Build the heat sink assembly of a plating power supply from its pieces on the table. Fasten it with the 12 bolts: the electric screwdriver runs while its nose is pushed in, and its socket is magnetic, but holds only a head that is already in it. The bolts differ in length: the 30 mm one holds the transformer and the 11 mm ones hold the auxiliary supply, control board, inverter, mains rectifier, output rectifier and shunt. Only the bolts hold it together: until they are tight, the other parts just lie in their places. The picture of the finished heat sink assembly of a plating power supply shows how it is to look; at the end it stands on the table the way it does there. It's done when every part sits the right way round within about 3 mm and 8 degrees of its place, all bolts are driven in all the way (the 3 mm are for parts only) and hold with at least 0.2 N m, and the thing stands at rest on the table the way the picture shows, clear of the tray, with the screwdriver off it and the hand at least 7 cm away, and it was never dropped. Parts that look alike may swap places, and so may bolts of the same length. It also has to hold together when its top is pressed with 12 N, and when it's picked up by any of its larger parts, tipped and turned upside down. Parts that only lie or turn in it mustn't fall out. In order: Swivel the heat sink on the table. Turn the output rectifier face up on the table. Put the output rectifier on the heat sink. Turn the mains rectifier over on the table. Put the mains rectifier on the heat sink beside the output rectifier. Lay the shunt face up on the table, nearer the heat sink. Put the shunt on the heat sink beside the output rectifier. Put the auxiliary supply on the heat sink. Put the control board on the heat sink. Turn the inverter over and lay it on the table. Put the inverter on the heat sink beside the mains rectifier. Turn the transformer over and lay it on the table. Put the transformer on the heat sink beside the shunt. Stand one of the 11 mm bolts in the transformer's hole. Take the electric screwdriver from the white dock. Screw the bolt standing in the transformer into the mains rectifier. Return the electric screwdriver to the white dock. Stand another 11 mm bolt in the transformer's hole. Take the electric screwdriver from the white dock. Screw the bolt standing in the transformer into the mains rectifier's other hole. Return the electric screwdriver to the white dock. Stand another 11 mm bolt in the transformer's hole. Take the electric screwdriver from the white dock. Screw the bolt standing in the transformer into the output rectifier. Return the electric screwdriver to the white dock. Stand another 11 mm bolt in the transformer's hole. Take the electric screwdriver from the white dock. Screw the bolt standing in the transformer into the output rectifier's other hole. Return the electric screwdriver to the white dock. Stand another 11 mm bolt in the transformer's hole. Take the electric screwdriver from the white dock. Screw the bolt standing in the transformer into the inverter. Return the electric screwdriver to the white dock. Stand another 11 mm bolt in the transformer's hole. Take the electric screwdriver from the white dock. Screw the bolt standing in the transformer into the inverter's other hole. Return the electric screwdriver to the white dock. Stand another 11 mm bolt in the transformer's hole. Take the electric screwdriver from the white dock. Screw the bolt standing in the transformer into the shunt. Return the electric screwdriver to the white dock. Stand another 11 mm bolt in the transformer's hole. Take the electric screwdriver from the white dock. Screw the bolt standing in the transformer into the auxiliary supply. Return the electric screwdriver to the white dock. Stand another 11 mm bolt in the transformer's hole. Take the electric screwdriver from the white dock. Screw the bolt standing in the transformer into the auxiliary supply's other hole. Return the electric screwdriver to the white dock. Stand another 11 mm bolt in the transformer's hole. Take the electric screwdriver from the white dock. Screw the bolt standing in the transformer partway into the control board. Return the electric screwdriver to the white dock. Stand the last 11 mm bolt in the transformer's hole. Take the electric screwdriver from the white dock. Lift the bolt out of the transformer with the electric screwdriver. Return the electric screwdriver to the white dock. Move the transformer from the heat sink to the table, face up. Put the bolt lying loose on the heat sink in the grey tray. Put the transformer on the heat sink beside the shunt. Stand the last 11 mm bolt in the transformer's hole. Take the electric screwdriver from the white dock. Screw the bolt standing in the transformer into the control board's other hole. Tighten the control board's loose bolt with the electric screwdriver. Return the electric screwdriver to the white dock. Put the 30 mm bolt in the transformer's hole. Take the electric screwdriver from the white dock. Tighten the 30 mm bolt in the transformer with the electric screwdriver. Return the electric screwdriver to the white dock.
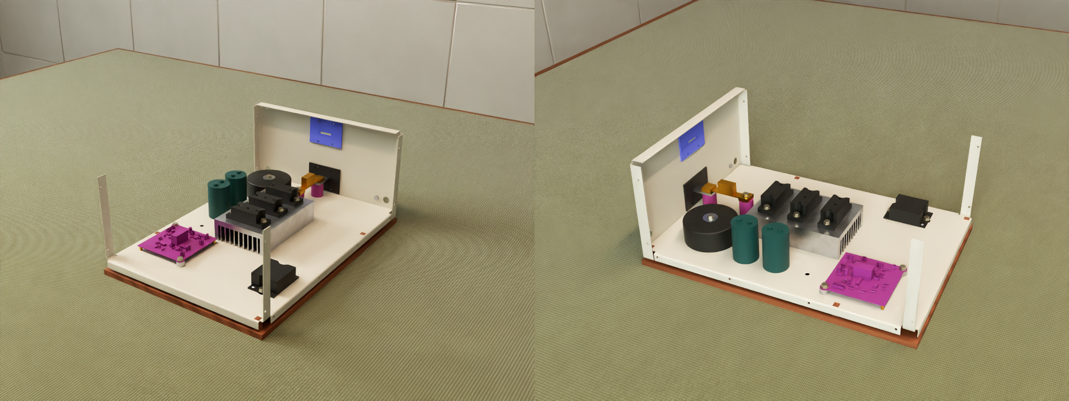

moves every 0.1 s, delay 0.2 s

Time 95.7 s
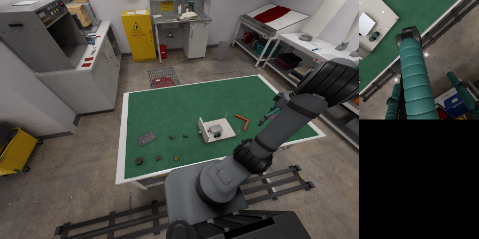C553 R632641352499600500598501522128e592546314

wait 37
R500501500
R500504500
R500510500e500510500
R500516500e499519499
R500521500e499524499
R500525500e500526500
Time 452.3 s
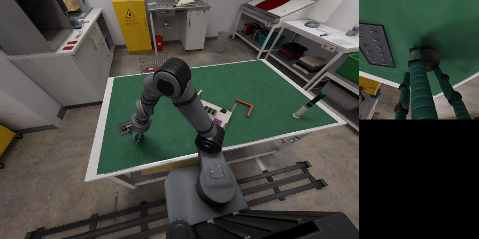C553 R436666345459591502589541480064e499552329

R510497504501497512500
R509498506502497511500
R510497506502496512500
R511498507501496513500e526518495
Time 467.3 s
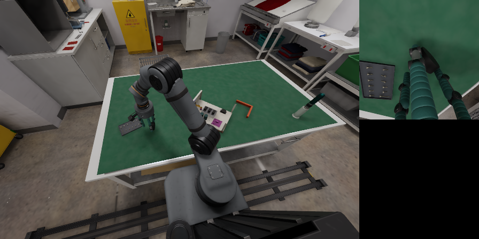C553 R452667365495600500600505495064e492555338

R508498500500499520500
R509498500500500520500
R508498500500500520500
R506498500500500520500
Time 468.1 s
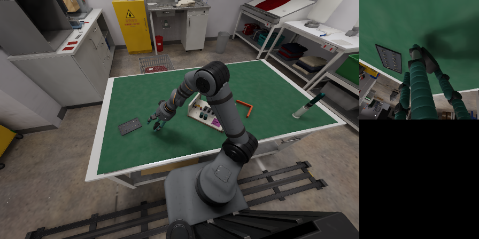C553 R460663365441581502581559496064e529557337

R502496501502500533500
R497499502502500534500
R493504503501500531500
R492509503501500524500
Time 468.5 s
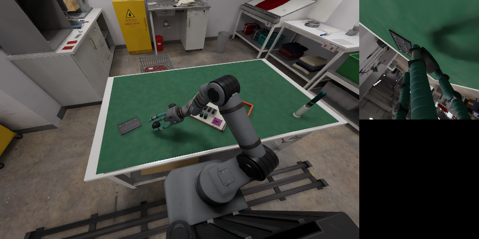C553 R461660365417556503556583497064e540572338

R492513501501500516500e496551507
R493515500500501509500
R497513499
R499510499
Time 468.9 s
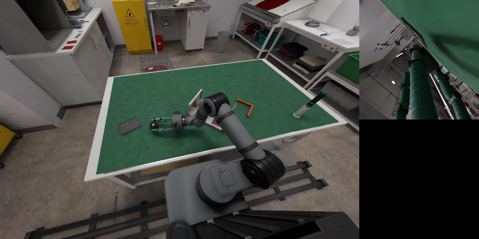C553 R459663366402519503519598499064e541597344

R500505501500500500500
R500502500
hold
hold
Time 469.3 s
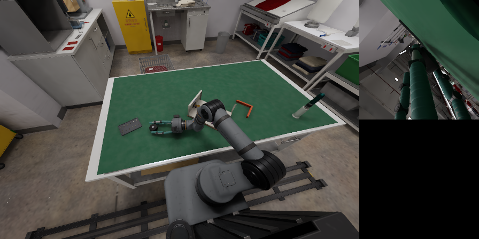C553 R457670366401514504514599499064e540605345

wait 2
R500501500
hold
R500502500
R500502500
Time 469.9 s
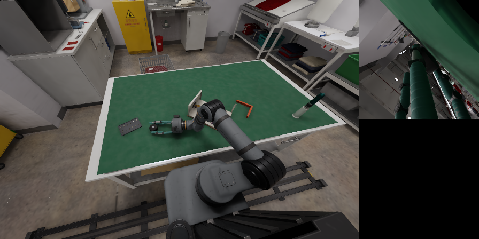C553 R457671366401514504514599499064e540605345

R500503500
hold
R500502500
R500503500
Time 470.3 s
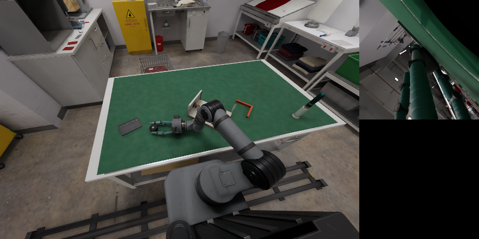C553 R457672366401514504514599499064e540606345

R500500500
hold
hold
hold
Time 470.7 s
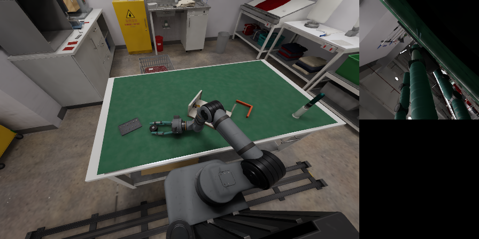C553 R457672366401513504513599499064e540607345

hold
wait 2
R500500500500500500514
R500500500500500500510
hold
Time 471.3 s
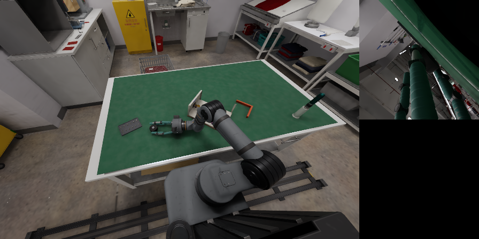C553 R457672366401514504514599499064e540606345

hold
hold
R500499500
hold
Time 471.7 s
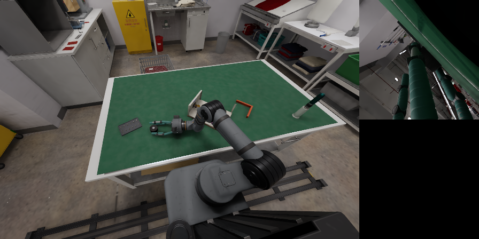C553 R457672366401514504514599499074e540606345

R500498501
R500496501
R500493500
R500489499500500499500
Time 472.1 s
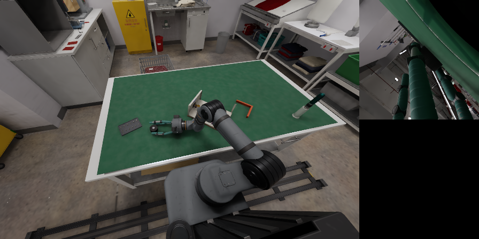C553 R457671366401514504514599499074e540606345

R499487499500500497500
R498486500500500493505
R497490500499500486500
R496494500499500479500
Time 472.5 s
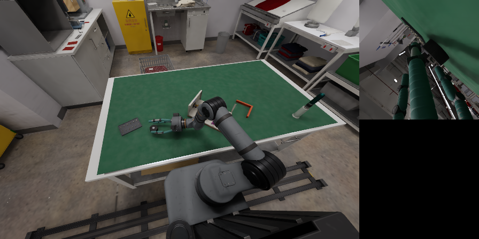C553 R457666366402517504517599499074e540600344

R496498500499499473500
R496500500499499469500
R496501500499500468500
R497500500499501470500
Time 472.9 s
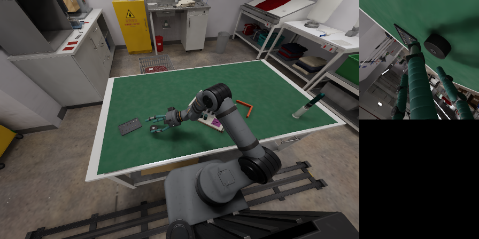C553 R455664365413549502549587498079e537580340

R497500501499501474500e472466499
R497500502500500478500
R497499502500500480500e465476504
R496501500500500480500
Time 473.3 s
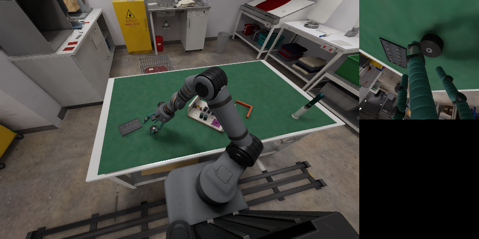C553 R454666365440580501580560496079e527564338

R496501499500500479500
R497500497499500479500
R498501497499500477500
R500501500500500475500
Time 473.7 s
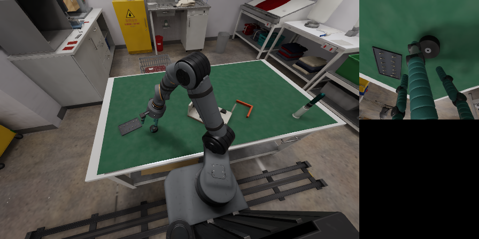C553 R453663365465594500594535496079e512552339

R501500502501500478500
R501500502501500484500
R502500501500500491500
R502501500
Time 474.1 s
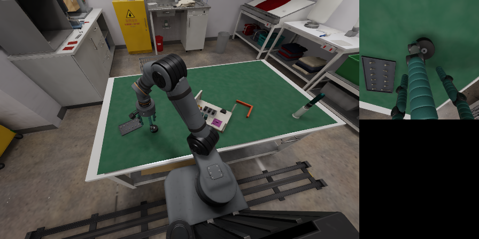C553 R452663365495600499600505496079e494552337

hold
hold
hold
hold
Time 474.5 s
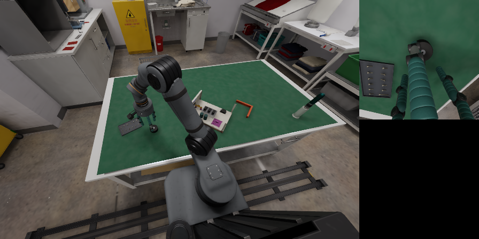C553 R453663365500600499600500496079e490554337

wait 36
R500500500500500500491
R501500500500497500500
R502501500500493500500
R505502501500487500500
R506503501500482500500
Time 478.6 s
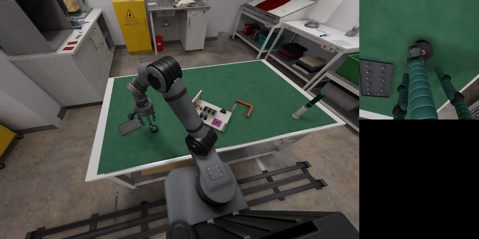C553 R453663365500600499600500499070e490554337

R507503501500480500500
R507503501500482500500
R506503502500486500500
R503502501500491500500
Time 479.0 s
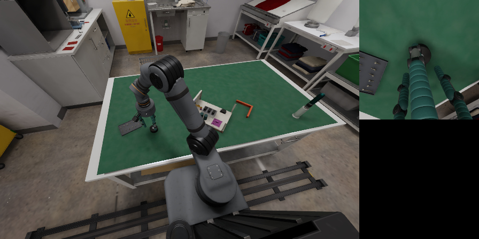C553 R456665366500600499597500526070e491554338

R501501500500496500500
hold
hold
hold
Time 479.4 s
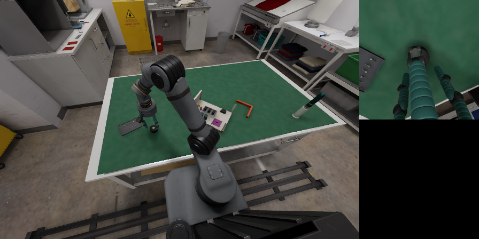C553 R457665366500600499593500537070e492554338

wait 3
R500503500
R500507500
R500513500
R500516501
R500515501
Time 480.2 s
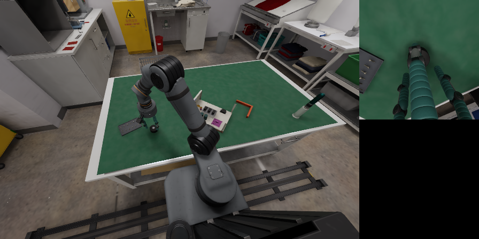C553 R457667366500600499593500537070e492554339

R500513500
R500509499
R500505499500500500477
hold
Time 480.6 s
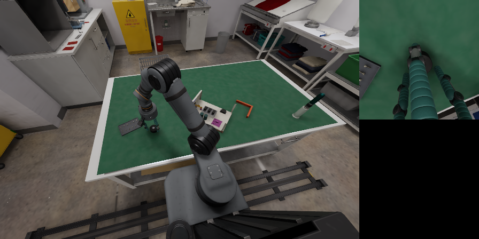C553 R457674366500600499593500537070e489557341

R500501500
hold
hold
hold
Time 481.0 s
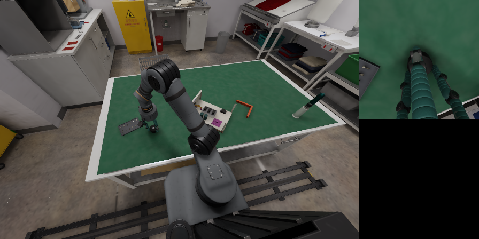C553 R457675366500600499593500537055e488558341

R500501500500500500492
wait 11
R500499500
R500495501
R501487501
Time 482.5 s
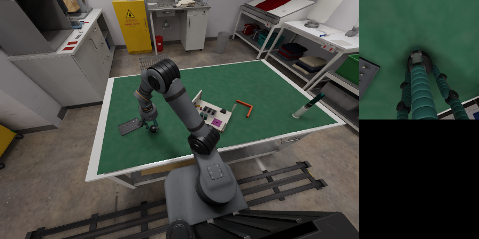C553 R457675366500600499593500537054e488558341

R504479502
R508470503500499500500
R512462505
R514457506500498500500
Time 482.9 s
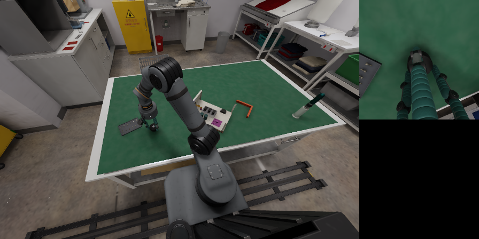C553 R458669366500600499593500537054e491555340

R515456506
R517458508500499499500
R521462509499498499500
R526470511499497499500
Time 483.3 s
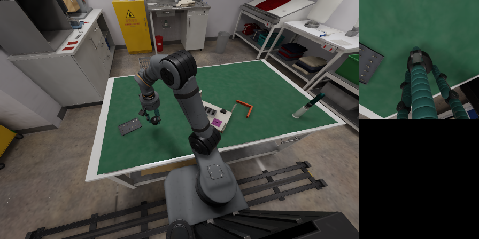C553 R463651369499600500592501539054e502548335

R532479514500497499500
R538489517500497499500
R543496519500496499500
R545499520500496499500
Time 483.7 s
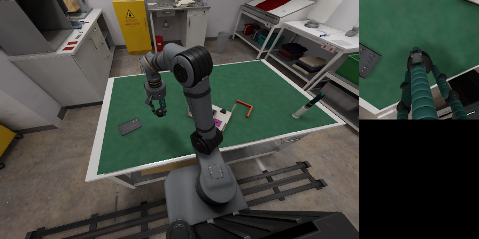C553 R472638373499600500591501542054e512544332

R545500521500496500500e527501509
R545500520500496500500
R545500520500496499500
R545500520500496499500
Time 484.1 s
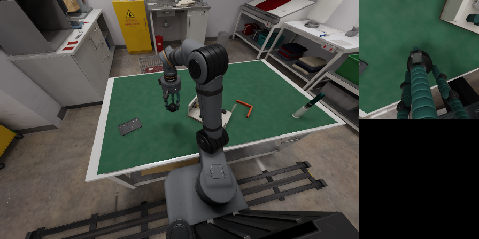C553 R494637382500600499588500548054e523544335

R544500520500495499500
R545500520501496500500
R545501519501496500500
R540505518501496499500
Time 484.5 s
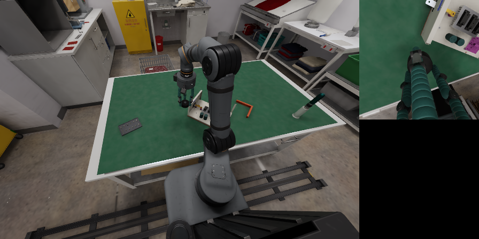C553 R511637390500600499585500553054e533545339

R534512516500497499500
R523523511
R513534506501499500500
R506540502
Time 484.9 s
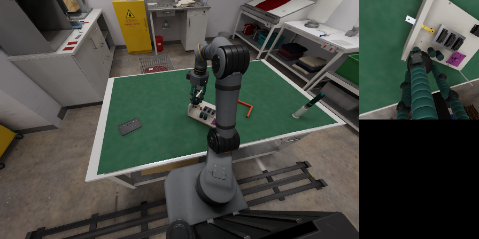C553 R531639399500600500581500559054e541547344

R501542500
R500538500
R499531500500500500500
R499521499
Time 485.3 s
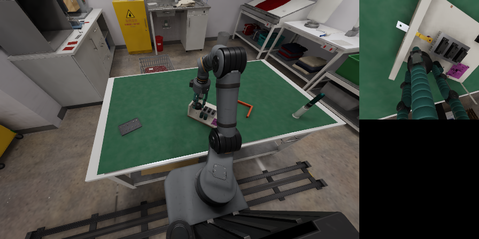C553 R535656401500600500580500560054e542552351

R499512499
R500506499
hold
hold
